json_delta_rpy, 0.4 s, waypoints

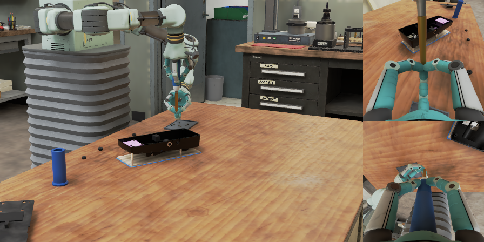R 539 -84 228, -6 23 -97, -68 -72 -13, 21, tips 0 -14 146, 15 6 146, -22 12 146. L 518 -55 89, 32 -87 -37, -75 -47 47, 0, tips 0 8 132, 6 -4 132, -6 -3 133. Base. Camera 1430 -1774 576, -44 86 -26, 89 46 0

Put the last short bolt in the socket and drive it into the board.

{"right": {"position": {"x": -1.6, "y": 3.3, "z": 0.9}, "rotation": {"roll": 0.2, "pitch": -5.0, "yaw": 19.1}, "grip": 0.05, "thumb": {"thumb_x": -1.0, "thumb_y": 23.0, "thumb_z": -14.0}, "index": {"index_x": -32.6, "index_y": -14.2, "index_z": -25.0}, "middle": {"middle_x": 32.0, "middle_y": -16.1, "middle_z": -22.0}}, "left": {"position": {"x": -0.2, "y": 0.2, "z": 0.6}, "thumb": {"thumb_x": 0.0, "thumb_y": -2.7, "thumb_z": -1.5}, "index": {"index_x": -4.0, "index_y": 2.9, "index_z": -2.8}, "middle": {"middle_x": 5.1, "middle_y": 2.2, "middle_z": -3.2}}}
